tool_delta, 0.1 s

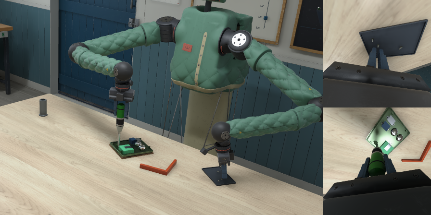R -128 707 1763, 0 100 -1, 99 0 -13, 36. L 360 868 1549, 20 98 -1, 5 0 100, 7. Base. Camera 898, 3 35 94, 100 -9 0

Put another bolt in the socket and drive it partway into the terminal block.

R501501501500500500490 L500500500500500500501 B500500500
